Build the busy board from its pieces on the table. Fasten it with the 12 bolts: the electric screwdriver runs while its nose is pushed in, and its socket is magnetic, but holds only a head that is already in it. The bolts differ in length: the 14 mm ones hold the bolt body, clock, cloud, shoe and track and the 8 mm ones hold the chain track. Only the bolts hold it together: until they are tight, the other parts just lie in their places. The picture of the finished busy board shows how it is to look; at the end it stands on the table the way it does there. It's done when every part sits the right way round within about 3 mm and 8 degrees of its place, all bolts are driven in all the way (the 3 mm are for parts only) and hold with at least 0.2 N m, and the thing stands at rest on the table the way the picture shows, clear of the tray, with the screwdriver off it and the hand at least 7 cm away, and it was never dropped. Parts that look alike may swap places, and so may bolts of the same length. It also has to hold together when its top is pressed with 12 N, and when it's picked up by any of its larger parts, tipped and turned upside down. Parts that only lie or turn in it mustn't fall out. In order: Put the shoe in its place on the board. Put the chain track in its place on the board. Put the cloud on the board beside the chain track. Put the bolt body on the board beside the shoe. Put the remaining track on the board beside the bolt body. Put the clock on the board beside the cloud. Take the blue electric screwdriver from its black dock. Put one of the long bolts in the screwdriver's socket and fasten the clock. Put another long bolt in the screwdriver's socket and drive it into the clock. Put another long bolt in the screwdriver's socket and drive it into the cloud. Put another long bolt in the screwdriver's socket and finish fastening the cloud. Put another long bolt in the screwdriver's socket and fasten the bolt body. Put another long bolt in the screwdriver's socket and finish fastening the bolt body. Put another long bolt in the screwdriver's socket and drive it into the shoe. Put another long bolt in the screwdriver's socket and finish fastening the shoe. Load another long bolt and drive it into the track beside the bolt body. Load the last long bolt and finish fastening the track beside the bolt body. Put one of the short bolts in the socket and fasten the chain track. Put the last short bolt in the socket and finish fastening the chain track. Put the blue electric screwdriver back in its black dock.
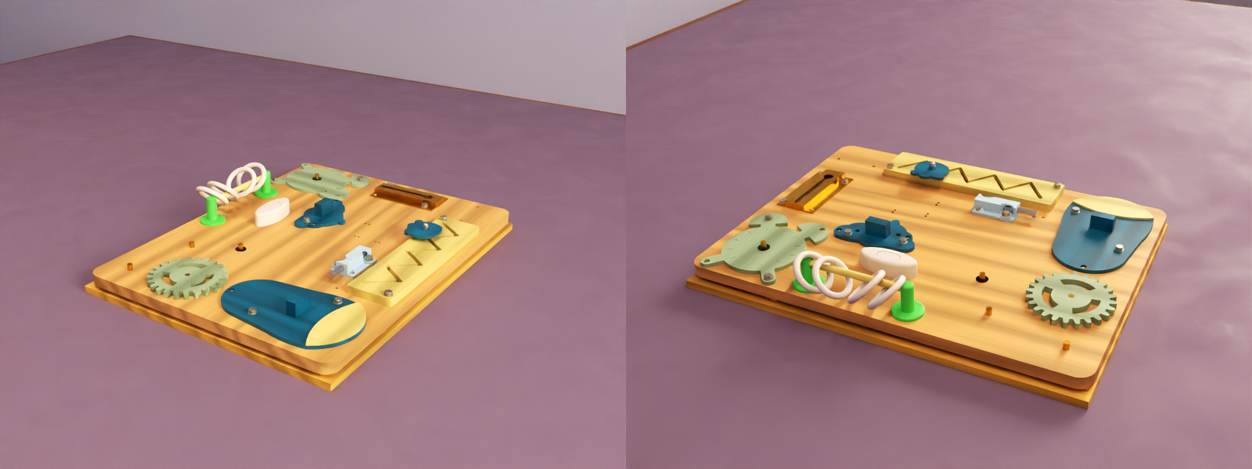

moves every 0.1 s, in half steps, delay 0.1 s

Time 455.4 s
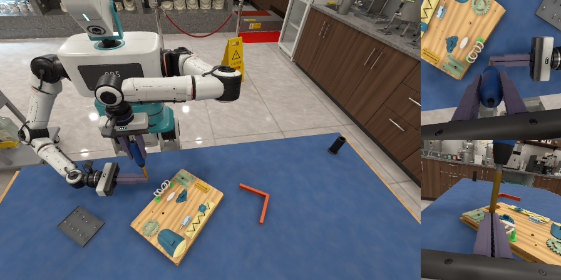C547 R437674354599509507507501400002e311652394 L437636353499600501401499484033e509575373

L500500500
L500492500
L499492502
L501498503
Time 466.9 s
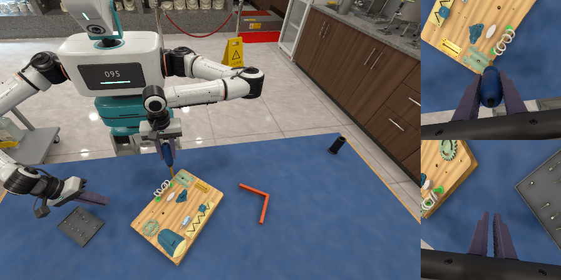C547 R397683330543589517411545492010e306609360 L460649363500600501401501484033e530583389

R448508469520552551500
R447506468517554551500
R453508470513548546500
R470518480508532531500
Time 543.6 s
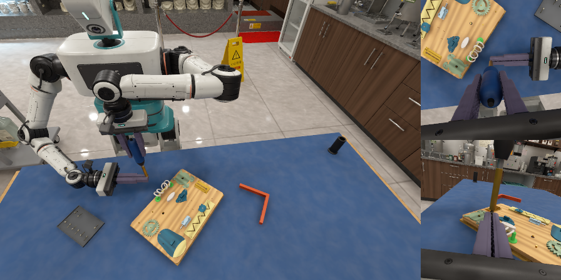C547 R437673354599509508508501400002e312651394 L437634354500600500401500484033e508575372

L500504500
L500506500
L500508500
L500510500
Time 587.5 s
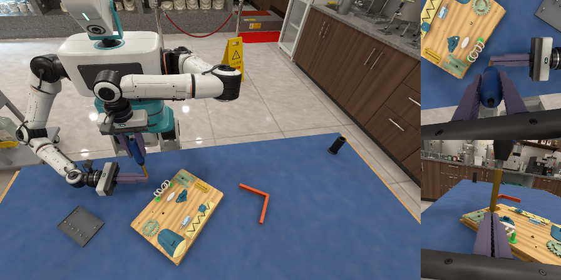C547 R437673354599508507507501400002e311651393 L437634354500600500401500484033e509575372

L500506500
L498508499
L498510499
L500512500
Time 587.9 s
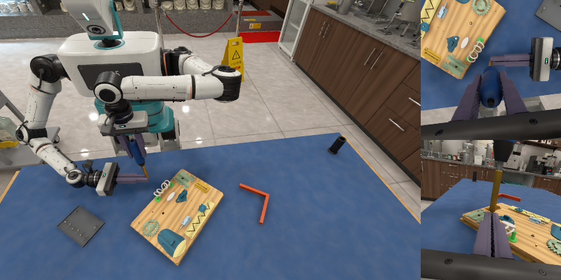C547 R437674354599509507507501400002e311651393 L437635353500600500401500484033e509575372

hold
hold
hold
hold
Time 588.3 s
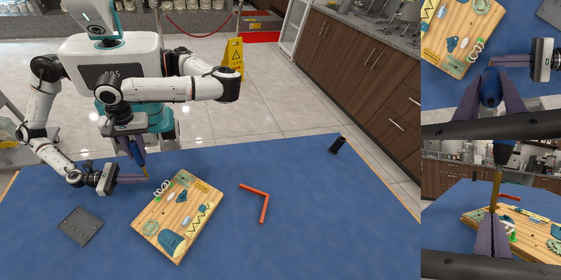C547 R437674354599509507507501400002e310651393 L437636353500600500401500484033e509576372

L499498502
L499492502
hold
hold
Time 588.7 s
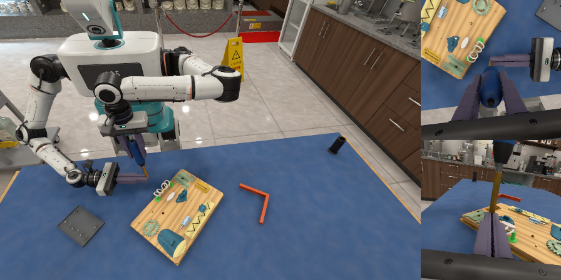C547 R437673354599509507507501400001e311651393 L437635354500600500401500484033e508575372

hold
hold
hold
hold
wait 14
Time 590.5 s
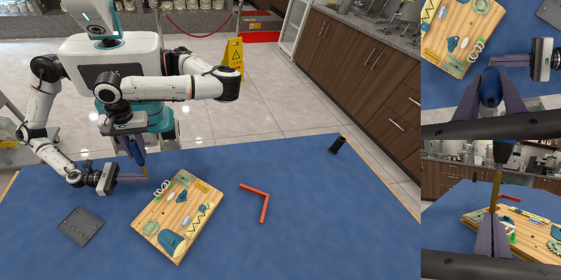C547 R437673354599509507507501400001e311651393 L437635354500600500401500484033e508575372

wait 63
R500500500500500500514
R500500500500500500510
hold
hold
hold
hold
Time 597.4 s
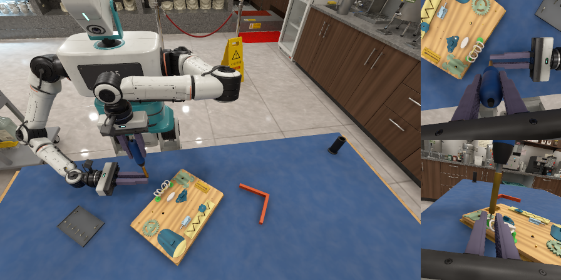C547 R437673354599509507507501400011e311651393 L437635354500600500401500484033e509575372

R497500501 L500494500
R493500500 L500488500
R486500500 L506480499
R475498498 L521478497
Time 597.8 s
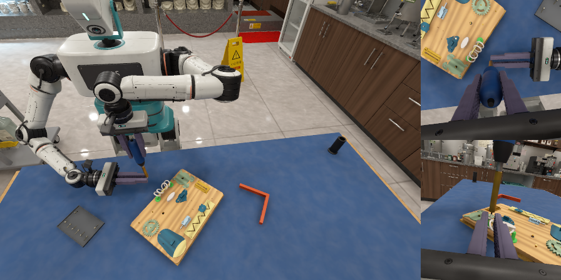C547 R436673354599509507507501400011e309650393 L437634354500600500401500484033e509574373

R470498495503500502503 L543484492
R474502488513504509500 L570506488
R476506478526508519500 L591524485
R470512469542512534500 L599532483
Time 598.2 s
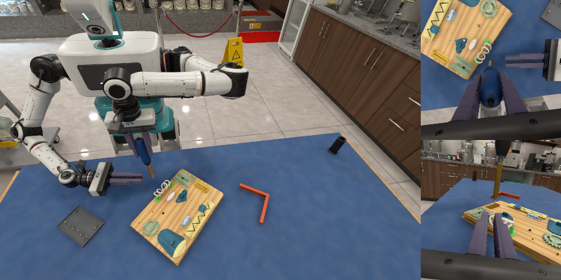C547 R430673352599513506505509400014e304645391 L448633351500600500401500484033e520577380

R462516459553516544496 L596534484
R457516456556520546500 L590542486
R457516456554524545500 L576548489501502498500
R458514461548526540505 L547548494
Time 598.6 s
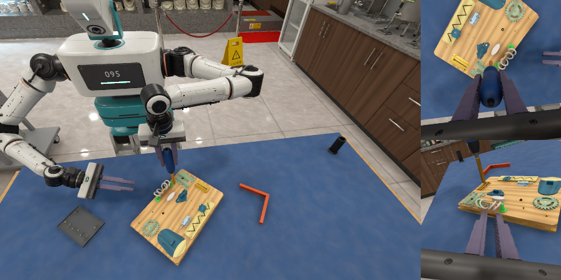C547 R422677343591542504483544412013e298626376 L469642348499600501401500484033e532584391

R464510467539524535500 L518538498
R476506478525518523500 L503518499
R485506483518514516500
R480508483520518520500 L500498500
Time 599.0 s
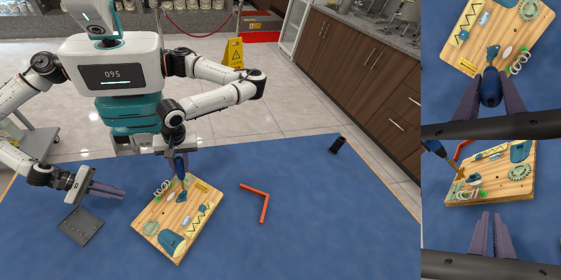C547 R415679337580560503459558429009e298617370 L473649347500600501401500485033e533587393

R472508473528526527500
R462510463534536536500
R457510460534542539500
R466508468527536532500
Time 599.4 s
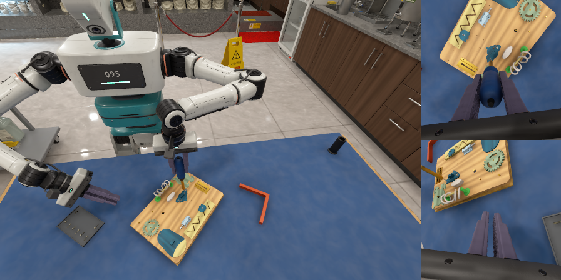C547 R408681330565576502433558455009e301610364 L473649347500600501401500485033e533587393

R474506478520528525500
R481504485512520518500
R482504484511520516500
R471506474514532526500
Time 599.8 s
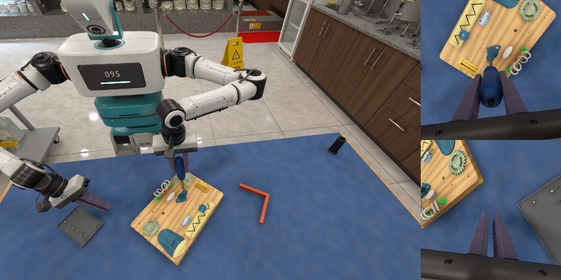C547 R403682326551586501416550478009e304606360 L473649347500600501401500485033e533587392

R460506462518546535500e535470468
R452508457519556541500 Le501492503
R450508456515560543500e552472464
R449506458512562544500
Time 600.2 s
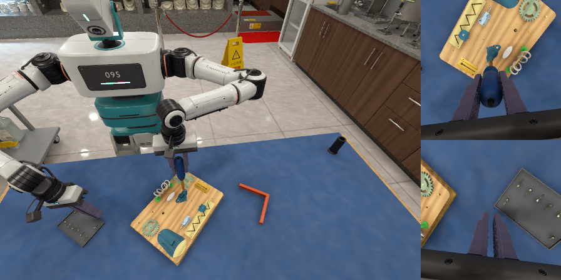C547 R393684317526596499405526516009e313601353 L473649348500600501401500485033e533585393

R456508462508556539500
R469522475506538528500
R483524486502520516500
R492516497500508507500
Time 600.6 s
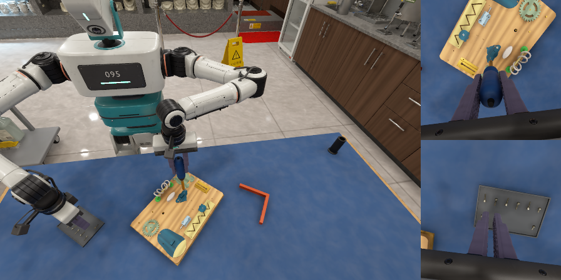C547 R385687310502600501413501550009e323599348 L473649347500600501401500485033e533585393

hold
hold
hold
hold
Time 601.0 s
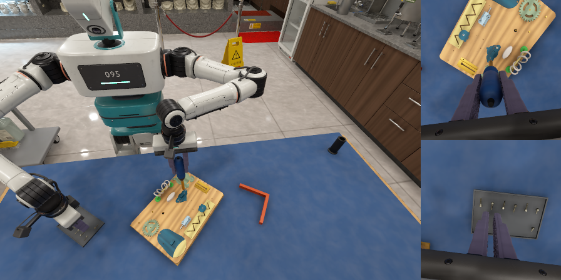C547 R384688310500600500414500551009e323600348 L473649347500600501401500485033e533585393

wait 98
R499504497500502500500 L500500500
R497516491500508500500 L500504500
R495522490500512500500 L498508499
R497520493500510500500 L498506499
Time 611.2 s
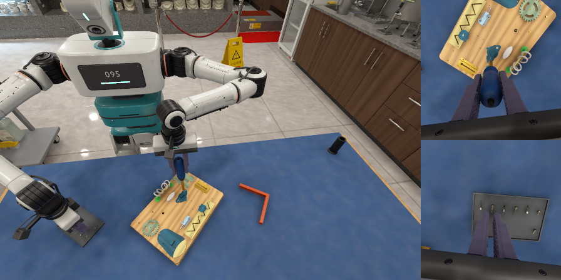C547 R384691309500600500417500556009e324601348 L473650347500600501401500485033e533585393

R498514496 L500502500
R498512499 L499502502
R500508500 L499502502
R500506500 L500502500
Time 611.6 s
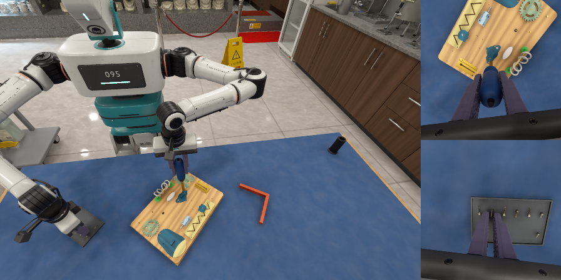C547 R384694308500600500418500557009e325603348 L473651347500600501401500485033e533586392

R500504500498500499503 L500502500
R500502500500500500503 L500502500
R498500499500500500503 L500502500
R498500499500500500503
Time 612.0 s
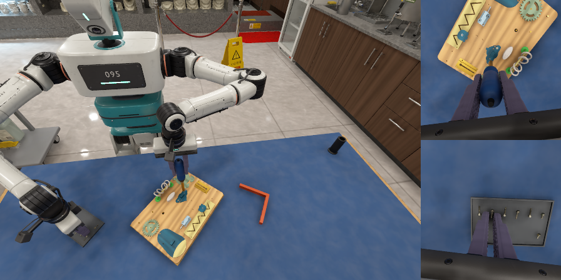C547 R384695308500600500418500557009e325603348 L473652347500600501401500485033e533586392

R497500498500500500503
R498500496500500500495
R498500496
R498500496
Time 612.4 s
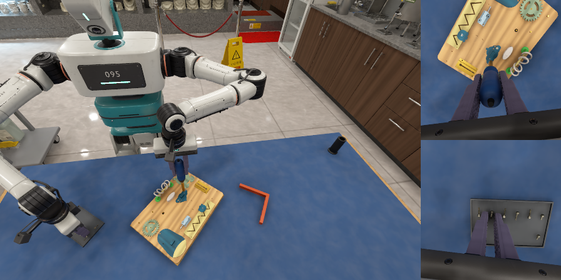C547 R383695308500600500418500557012e325603348 L473652347500600501401500485033e533586392

R498500496
hold
R498500499
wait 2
R500500500
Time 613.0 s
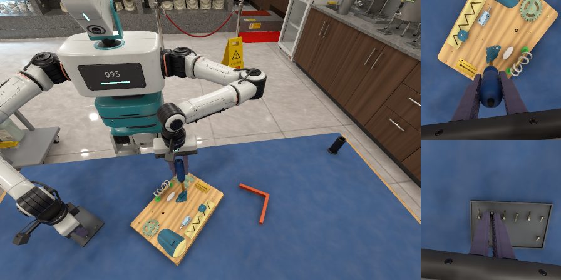C547 R383695307500600500418500557007e324603348 L473652347500600501401500485033e533586393

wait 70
L500500500
L500504500
L500506500
L499506502
L500508500
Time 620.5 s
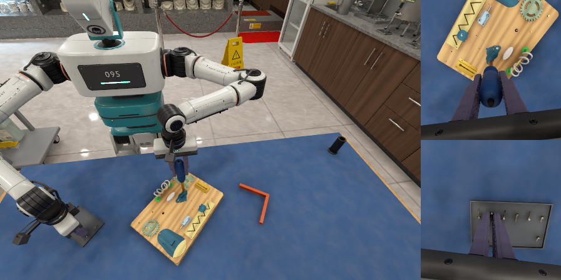C547 R383694307500600500418500557007e324603348 L473653347500600501401500485033e533586392

L500510500
L500510500
hold
hold
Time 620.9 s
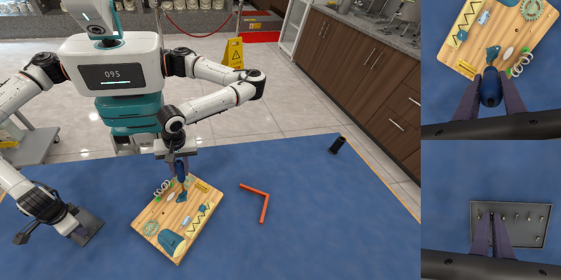C547 R383695307500600500418500557007e325603348 L473654347500600501401500485033e532587392

hold
hold
L502508501
hold
